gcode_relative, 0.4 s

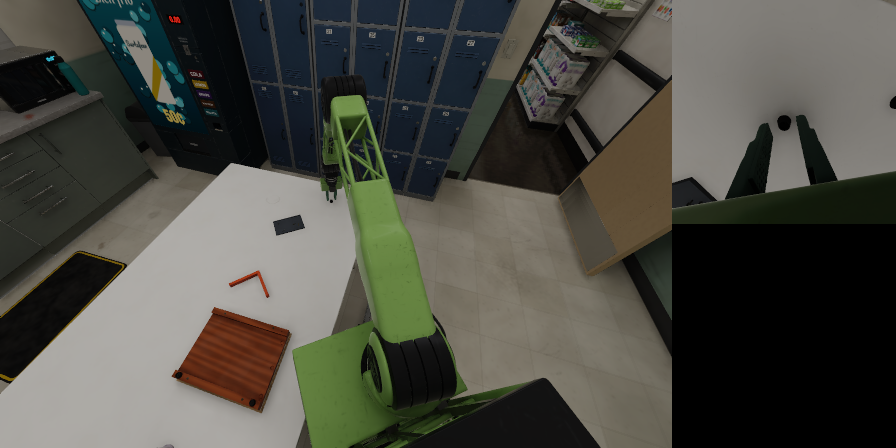R 944 -127 18, 0 0 -100, -12 -99 0, 32. Base. Head -19 50. Camera 13 169 964, 61 -21 -77, -33 -94 0

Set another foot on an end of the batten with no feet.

G91 G1 X-2.7 Y-0.4 Z-14.7 A0.0 B0.0 C0.0 S31.2
